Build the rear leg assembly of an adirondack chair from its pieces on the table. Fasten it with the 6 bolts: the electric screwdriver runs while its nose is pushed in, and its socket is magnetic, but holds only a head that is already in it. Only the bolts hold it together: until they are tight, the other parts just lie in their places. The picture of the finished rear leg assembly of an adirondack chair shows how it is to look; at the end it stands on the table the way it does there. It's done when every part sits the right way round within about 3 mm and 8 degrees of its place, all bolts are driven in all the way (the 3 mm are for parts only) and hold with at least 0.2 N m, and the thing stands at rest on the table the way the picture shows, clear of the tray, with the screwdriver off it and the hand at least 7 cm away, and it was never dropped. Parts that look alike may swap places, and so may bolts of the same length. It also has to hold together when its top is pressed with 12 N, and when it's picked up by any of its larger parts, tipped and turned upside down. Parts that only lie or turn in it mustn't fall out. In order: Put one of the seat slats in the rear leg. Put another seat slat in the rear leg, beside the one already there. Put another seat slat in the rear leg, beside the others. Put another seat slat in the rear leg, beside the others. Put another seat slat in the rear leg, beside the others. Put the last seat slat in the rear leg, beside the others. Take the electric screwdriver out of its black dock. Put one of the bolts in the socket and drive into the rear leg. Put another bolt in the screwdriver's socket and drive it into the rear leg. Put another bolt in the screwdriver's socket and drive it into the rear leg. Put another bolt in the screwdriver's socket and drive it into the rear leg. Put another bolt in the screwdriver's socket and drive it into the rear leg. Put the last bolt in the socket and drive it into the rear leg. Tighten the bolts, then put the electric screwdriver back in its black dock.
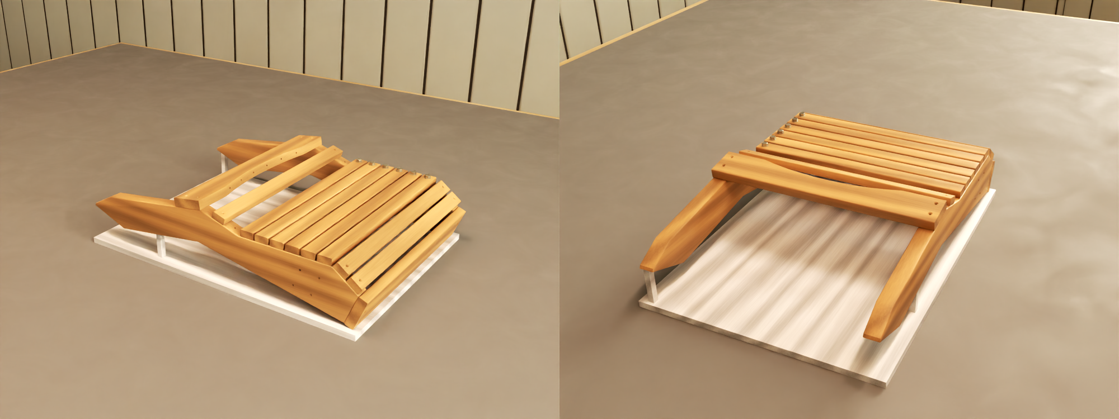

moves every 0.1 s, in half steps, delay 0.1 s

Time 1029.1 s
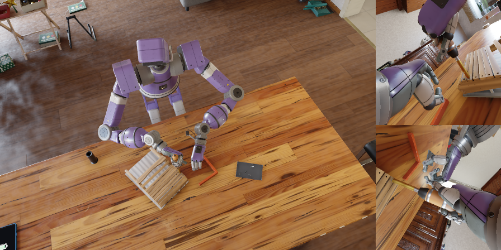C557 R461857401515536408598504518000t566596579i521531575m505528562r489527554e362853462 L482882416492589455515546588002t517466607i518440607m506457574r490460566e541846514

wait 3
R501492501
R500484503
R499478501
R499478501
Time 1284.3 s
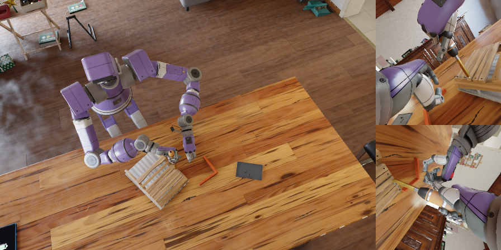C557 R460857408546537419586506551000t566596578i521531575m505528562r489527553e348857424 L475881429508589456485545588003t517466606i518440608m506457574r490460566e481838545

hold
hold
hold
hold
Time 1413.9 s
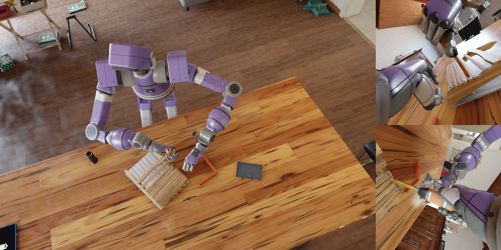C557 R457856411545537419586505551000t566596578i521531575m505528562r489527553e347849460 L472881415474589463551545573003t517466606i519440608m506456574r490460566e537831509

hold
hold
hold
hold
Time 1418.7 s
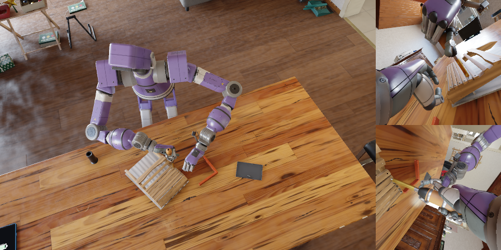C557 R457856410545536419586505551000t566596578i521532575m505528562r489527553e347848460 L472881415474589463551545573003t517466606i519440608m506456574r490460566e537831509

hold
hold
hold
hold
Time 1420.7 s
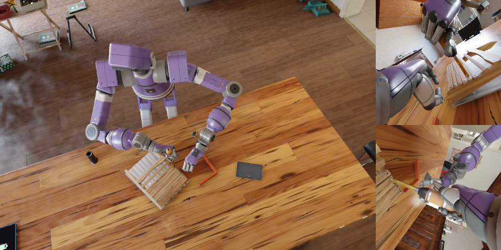C557 R457856410546536419586505551000t566596578i521532575m505528562r489527553e347848460 L472881415474589463551545573003t517466606i519440608m506456574r490460566e537831509

hold
hold
hold
hold
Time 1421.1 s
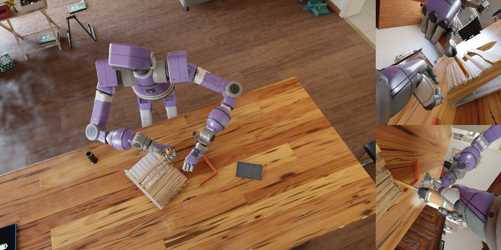C557 R457856410546536419586505551000t566596578i521532575m505528562r489527553e347848460 L472881415474589463551545573003t517466606i519440608m506456574r490460566e537831509

hold
hold
hold
hold
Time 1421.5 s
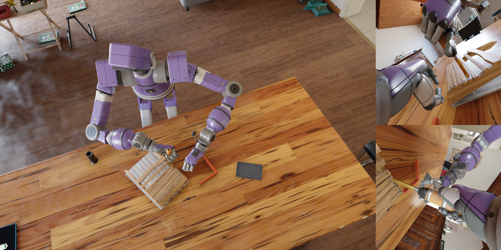C557 R457856410546536419586505551000t566596578i521532575m505528562r489527553e347848460 L472881415474589463551545573003t517466606i519440608m506456574r490460566e537831509

hold
hold
hold
hold
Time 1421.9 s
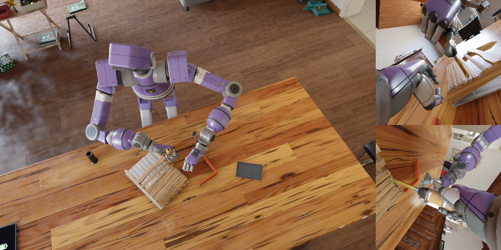C557 R457856410546536419586505551000t566596578i521532575m505528562r489527553e347848460 L472881415474589463551545573003t517466606i519440608m506456574r490460566e537831509

hold
R500502500
R499504501
R500504503
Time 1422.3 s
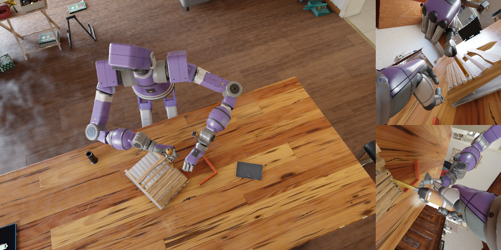C557 R457856410545536419586505551000t566596578i521532575m505528562r489527553e347848460 L472881415474589463551545573003t517466606i519440608m506456574r490460566e537831509

R500502500
R501502499
hold
R500502500
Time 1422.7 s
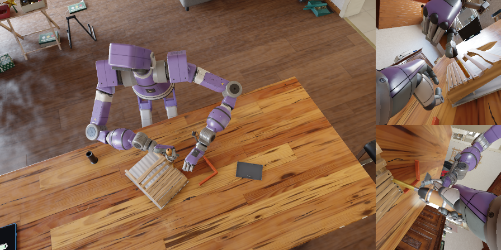C557 R457857410546536419586505551000t566596578i521531575m505528562r489527553e347849460 L472881415474589463551545573003t517466606i519440608m506456574r490460566e537831509

hold
R499502501
hold
R499500501
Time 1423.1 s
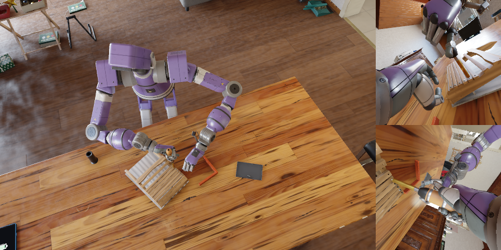C557 R457857411545537419586505551000t566596578i521532575m505528562r489527553e347849460 L472881415474589463551545573003t517466606i519440608m506456574r490460566e537831509

hold
R500500500
R501500499
hold
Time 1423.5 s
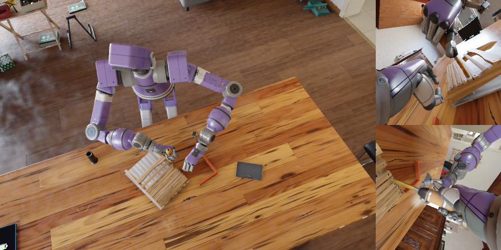C557 R457857411545536419586505551000t566596578i521532575m505528562r489527553e347849460 L472881415474589463551545573003t517466606i519440608m506456574r490460566e537831509

hold
R500498500
hold
hold
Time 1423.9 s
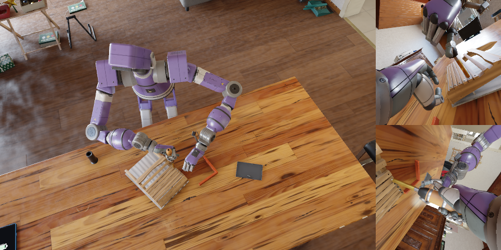C557 R457857410545537419586505551000t566596578i521532575m505528562r489527553e347849460 L472881415474589463551545573003t517466606i519440608m506456574r490460566e537831509

hold
hold
hold
Re491476487
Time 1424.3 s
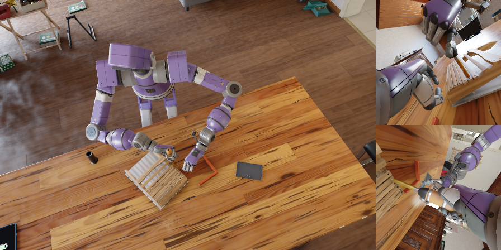C557 R457857410545536419586505551000t566596578i521531575m505528562r489527553e347849460 L472881415474589463551545573003t517466606i519440608m506456574r490460566e537831509

hold
hold
hold
hold
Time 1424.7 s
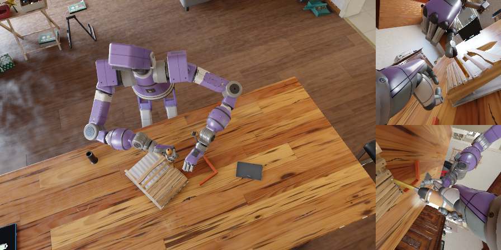C557 R457856410545536419586505550000t566596578i521531575m505528562r489527553e346846459 L472881415474589463551545573003t517466606i519440608m506456574r490460566e537831509

hold
hold
hold
hold
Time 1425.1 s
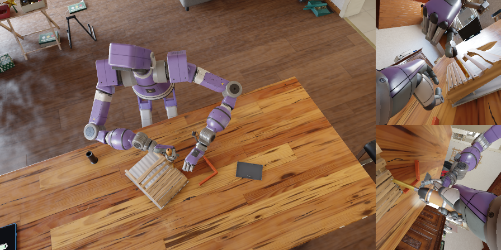C557 R457856410546536419586505551000t566596578i521531575m505528562r489527553e346846459 L472881415474589463551545573003t517466606i519440608m506456574r490460566e537831509

hold
hold
hold
hold
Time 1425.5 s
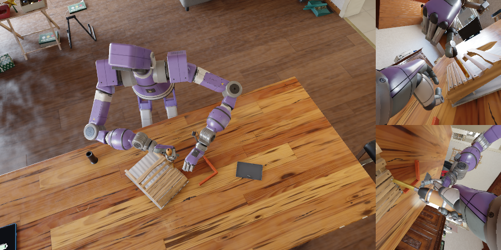C557 R457856410546536419586505551000t566596578i521531575m505528562r489527553e346846459 L472881415474589463551545573003t517466606i519440608m506456574r490460566e537831509

hold
hold
hold
hold
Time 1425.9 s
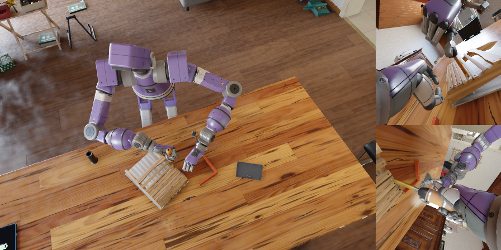C557 R457856410546536419586505551000t566596578i521531575m505528562r489527553e346846459 L472881415474589463551545573003t517466606i519440608m506456574r490460566e537831509

hold
hold
hold
hold
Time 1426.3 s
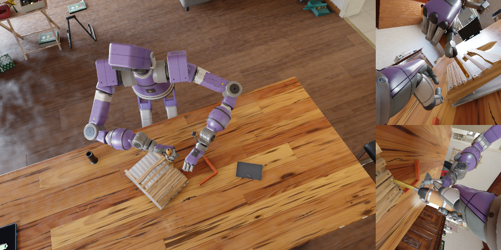C557 R457856410546536419586505551000t566596578i521531575m505528562r489527553e346846459 L472881415474589463551545573003t517466606i519440608m506456574r490460566e537831509

hold
hold
hold
hold
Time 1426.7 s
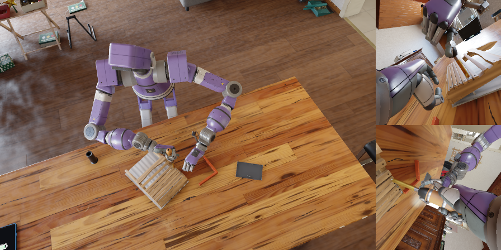C557 R457856410546536419586505551000t566596578i521531575m505528562r489527553e346846459 L472881415474589463551545573003t517466606i519440608m506456574r490460566e537831509

hold
hold
hold
hold
